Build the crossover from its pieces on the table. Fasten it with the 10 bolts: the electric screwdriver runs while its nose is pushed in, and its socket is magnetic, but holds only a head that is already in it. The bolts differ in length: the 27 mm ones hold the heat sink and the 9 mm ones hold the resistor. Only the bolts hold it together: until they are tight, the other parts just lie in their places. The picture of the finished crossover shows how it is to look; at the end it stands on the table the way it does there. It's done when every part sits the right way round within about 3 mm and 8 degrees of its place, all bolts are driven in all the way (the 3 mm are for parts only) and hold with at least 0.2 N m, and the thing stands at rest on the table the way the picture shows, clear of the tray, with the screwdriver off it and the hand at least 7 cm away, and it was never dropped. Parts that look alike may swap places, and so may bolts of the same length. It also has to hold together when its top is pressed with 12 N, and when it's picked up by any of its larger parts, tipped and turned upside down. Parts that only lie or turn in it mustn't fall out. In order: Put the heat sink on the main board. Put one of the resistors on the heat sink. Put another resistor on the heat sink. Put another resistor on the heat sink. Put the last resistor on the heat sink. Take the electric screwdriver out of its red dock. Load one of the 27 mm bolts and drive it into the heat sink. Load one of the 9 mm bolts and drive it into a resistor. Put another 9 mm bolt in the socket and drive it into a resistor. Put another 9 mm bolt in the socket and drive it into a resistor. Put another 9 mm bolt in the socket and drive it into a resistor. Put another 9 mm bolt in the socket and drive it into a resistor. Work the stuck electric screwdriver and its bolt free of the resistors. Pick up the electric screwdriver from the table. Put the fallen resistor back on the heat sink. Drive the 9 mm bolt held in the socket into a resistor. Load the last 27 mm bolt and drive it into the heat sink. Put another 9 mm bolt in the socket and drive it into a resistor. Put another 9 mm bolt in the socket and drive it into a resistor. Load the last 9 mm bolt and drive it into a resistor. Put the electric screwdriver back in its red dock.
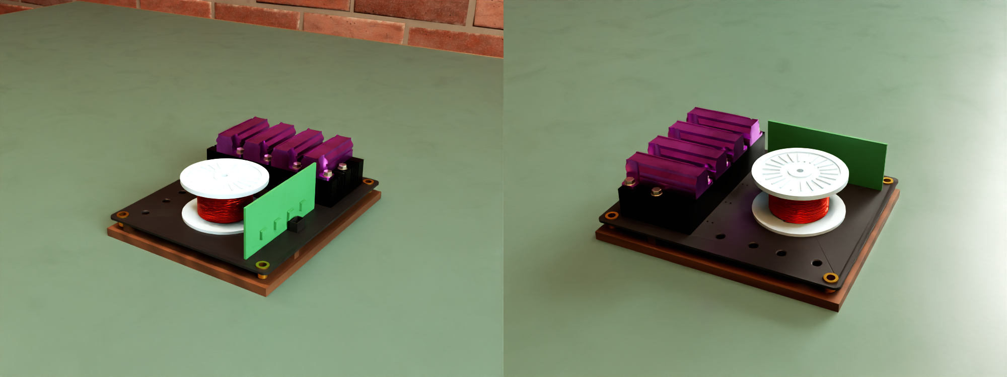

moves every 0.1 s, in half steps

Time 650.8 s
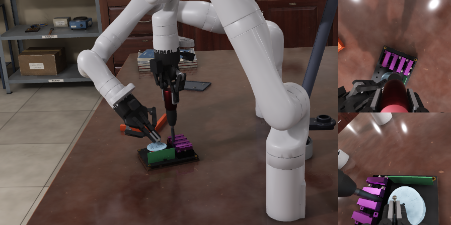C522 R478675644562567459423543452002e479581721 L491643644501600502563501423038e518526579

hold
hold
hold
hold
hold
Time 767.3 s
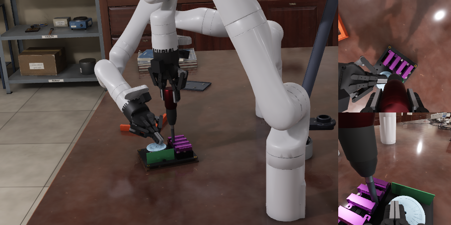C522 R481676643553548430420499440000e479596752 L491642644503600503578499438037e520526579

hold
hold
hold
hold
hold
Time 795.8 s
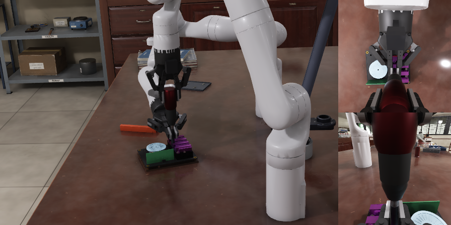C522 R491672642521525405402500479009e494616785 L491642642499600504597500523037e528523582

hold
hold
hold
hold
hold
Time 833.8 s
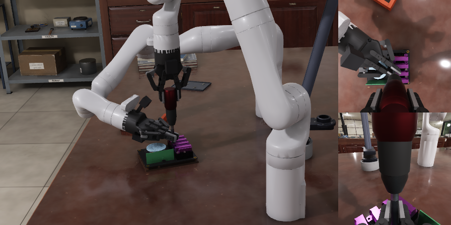C522 R492674642587524457456500410009e471620726 L491642642499600505597500523037e528523582

hold
hold
hold
hold
hold
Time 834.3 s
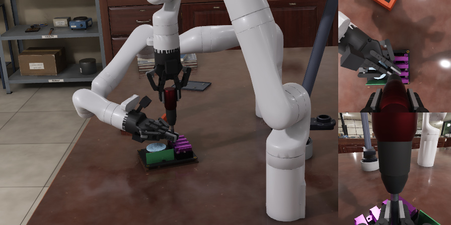C522 R492674642587524457456500410009e471620726 L491642642499600505597500523037e528523582

hold
hold
hold
hold
hold
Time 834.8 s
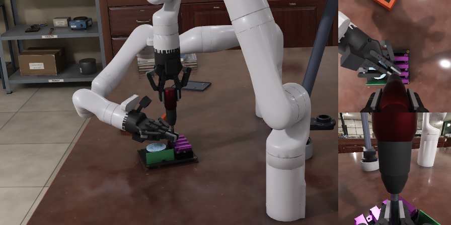C522 R492674642587524457456500410009e471620726 L491642642499600505597500523037e528523582

hold
hold
hold
hold
hold
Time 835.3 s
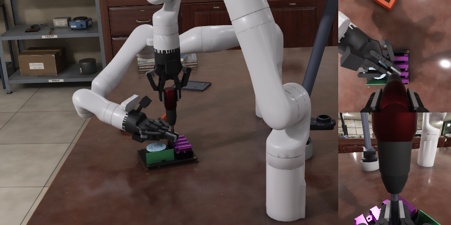C522 R492674642587524457456500410009e471620726 L491642643499600505597500523037e528523582

hold
hold
hold
hold
hold
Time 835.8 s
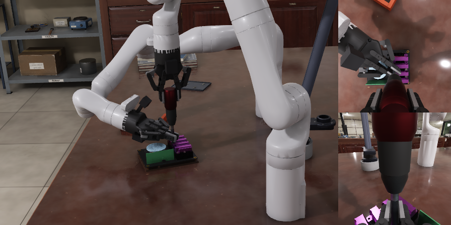C522 R492674642587524457456500410009e471620726 L491642642499600505597500523037e528523582

hold
hold
hold
hold
hold
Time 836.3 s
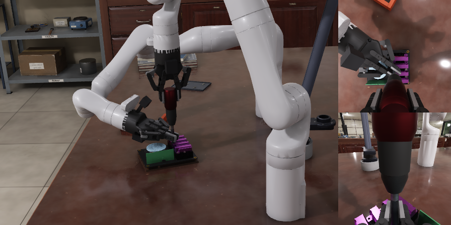C522 R492674642587524457456500410009e471620726 L491642642499600505597500523037e528523582

hold
hold
hold
hold
hold
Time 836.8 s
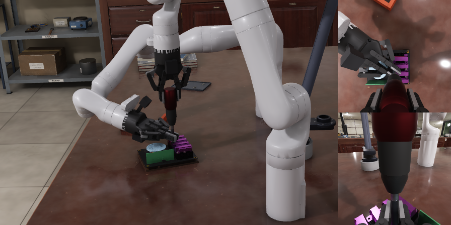C522 R492674642587524457456500410009e471620726 L491642642499600505597500523037e528523582

hold
hold
R502504502500500500515
hold
hold
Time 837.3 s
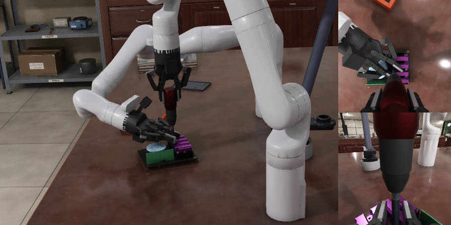C522 R492675643587524458456500410023e471620726 L491642642500600505597499523037e528523582

hold
hold
R498498500
R500496500
R498494500
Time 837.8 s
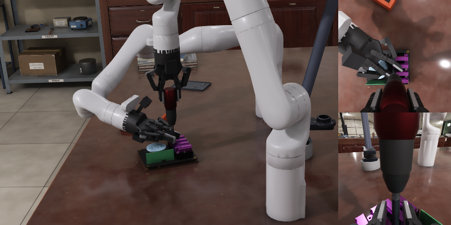C522 R492674643587524457456500410024e471620726 L491642642500600505597499523037e528523582

R498490500
R494486503500504500500
R493484505500508500500
R485484510500512500500
R482486513500514500500
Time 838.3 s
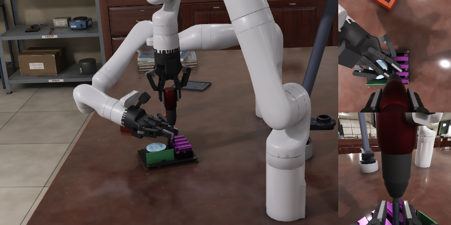C522 R490671644585524453452500412024e472617731 L491642642500600505597499523037e528523582

R480488513500516500500
R482492513500516500500
R483492511500512500500
R489496508500508500500
R494498503
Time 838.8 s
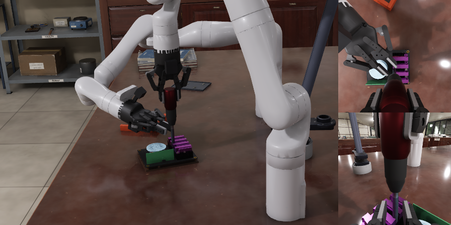C522 R486669647579524444442500418024e473614740 L491642642500600505597499523037e528523582

R498500500500502500500
hold
hold
hold
hold
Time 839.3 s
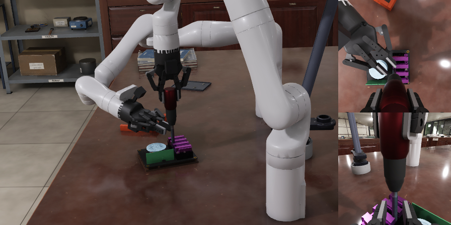C522 R486669647579524443441500419024e474614740 L491642642500600505597499523037e528523582

hold
hold
hold
hold
hold
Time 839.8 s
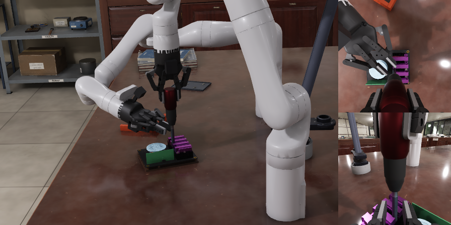C522 R486669647579524443441500419024e474614740 L491642642500600505597499523037e528523582

hold
hold
hold
hold
hold
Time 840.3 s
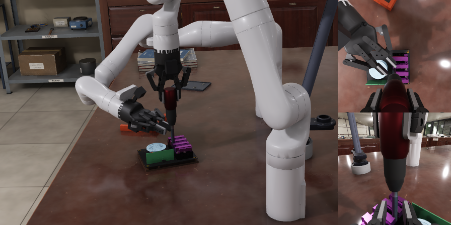C522 R486669647579524443441500419024e474614740 L491642642499600505597499523037e528523582

hold
hold
hold
hold
hold
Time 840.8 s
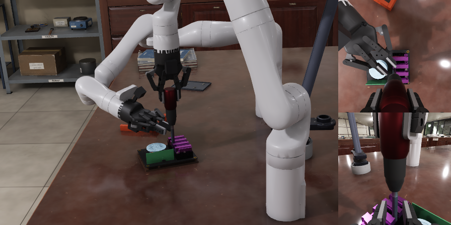C522 R486669647579524443441500419024e474614740 L491642642500600505597499523037e528523582

L500500500500502500500
L500500500500506500500
L500500500500512500500
L500500500500520500500
L500500500500526500500
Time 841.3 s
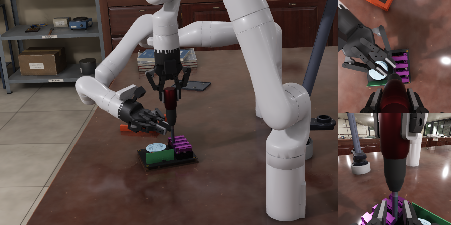C522 R486669647579524443441500419024e474614740 L491642642500600505599499515037e528523581

L500500500500532500500
L500500500500534500500
L500500500500534500500
L500500500500534500500
L498500500500536500500e485504492
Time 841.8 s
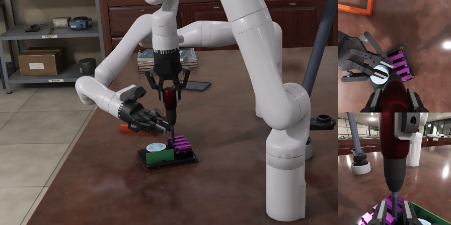C522 R486669647579524443441500419024e474614740 L491642642501600505599500485037e525524580

L498500500500536500500
L498500500500536500500
L500500502500536500500
L500500502500536502500
L500500502500536500500
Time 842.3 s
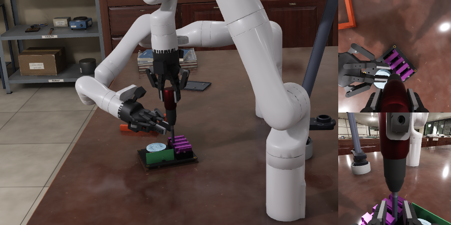C522 R486669647579524443441500419024e474614740 L491642643503600504588500453037e522525579

L500500500502536500500
L500500500502534500500
L500500500502530500500
L500500500502524500500
L500500500500516500500
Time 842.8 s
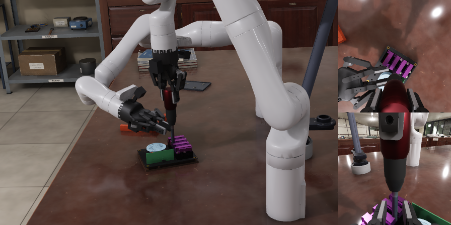C522 R486669647579524443441500419024e474614740 L491642643504600503571500430037e520525578

L500500502500508500500
L500500500
hold
hold
hold
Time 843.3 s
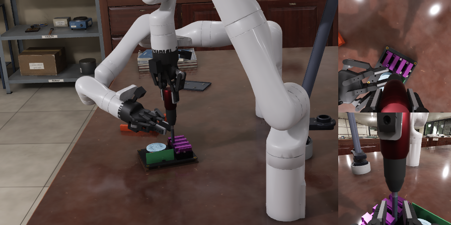C522 R486669647579524443441500419024e474614740 L491642643504600503569500427037e519526578

hold
hold
hold
hold
hold
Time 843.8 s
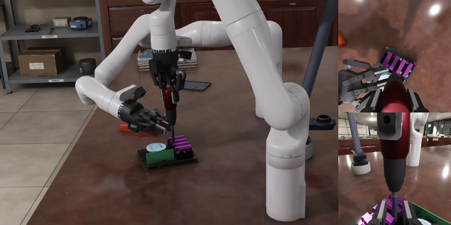C522 R486669647579524443441500419024e474614740 L491642643504600503569500428037e519525578

hold
hold
hold
hold
hold
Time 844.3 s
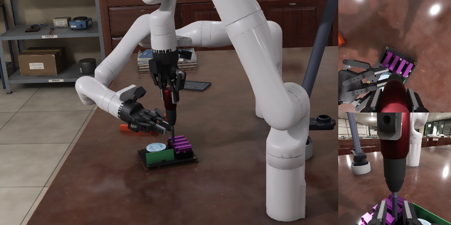C522 R486669647579524443441500419024e474614740 L491642643504600503569500428037e519525578

hold
hold
hold
hold
hold
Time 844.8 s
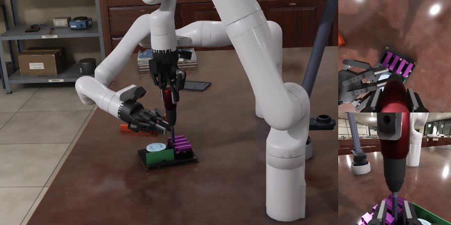C522 R486669647579524443441500419024e474614740 L491642643504600503569500428037e519525578

hold
hold
hold
hold
L500500500500502500500
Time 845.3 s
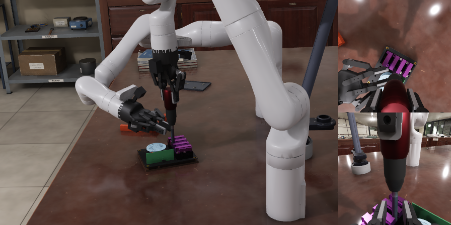C522 R486669647579524443441500419024e474614740 L491642643504600503569500428037e519525578

L500500500500508500500
L498500500500514500500
L498500500500522500500
L498500500500528500500e485506492
L500500500502534500500
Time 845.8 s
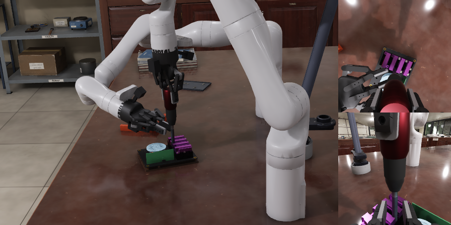C522 R486669647579524443441500419024e474614740 L491642643504600502557500418037e518526578

L498500500502538500500
L500500500500540500500
L500500500502540500500
L500500500502540500500
L500500502500540500500
